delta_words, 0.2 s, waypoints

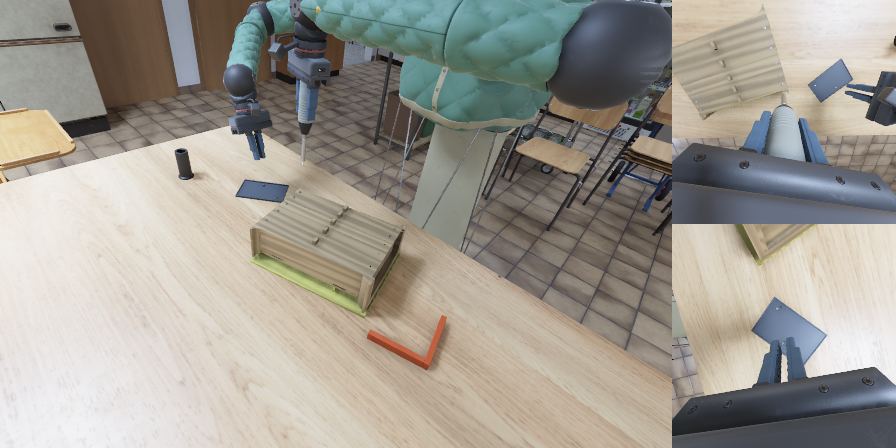R -185 499 920, 25 93 -26, -74 1 -68, 9. L -43 298 778, -2 100 0, -53 -1 85, 37. Base. Camera 621, 6 63 78, 100 -9 0

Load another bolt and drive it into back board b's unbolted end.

R down 20 away 10 tipaway 11 cw 9 tipleft 9 open 1 L right 33 down 2 near 30 ccw 6 tipright 1 close 10 B500500500
